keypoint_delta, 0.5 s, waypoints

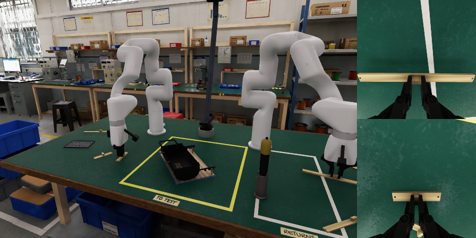R -311 498 1029, 0 100 0, -23 0 -97, 7. L 632 480 778, 0 100 0, -84 0 54, 17. Camera 530, -1 30 95, 100 2 0

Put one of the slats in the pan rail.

R500500500499500494502500506 L314474551513499498480500508
